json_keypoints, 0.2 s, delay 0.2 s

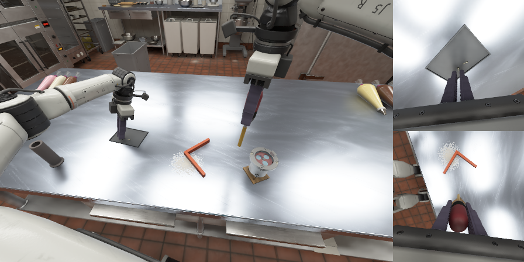R 492 -11 258, 0 0 -100, 98 -18 0, 36. L 480 488 29, -30 22 -93, -57 -82 -1, 8. Base. Head 18 45. Camera 148 25 516, 67 22 -71, 31 -95 0
{"right": {"points": [491.9, -11.2, 377.8, 464.7, -6.3, 257.8, 519.5, -16.1, 257.9]}, "left": {"points": [515.5, 462.0, 140.9, 471.8, 476.5, 29.2, 487.7, 499.3, 29.4]}, "base": [0.0, 0.0, 0.000], "head": [0.315, 0.786]}

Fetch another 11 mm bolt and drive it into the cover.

{"right": {"points": [491.7, -11.2, 378.9, 469.5, -7.2, 258.8, 514.4, -15.2, 258.9]}, "left": {"points": [513.1, 462.4, 132.5, 468.3, 476.6, 21.1, 485.0, 500.1, 21.1]}}
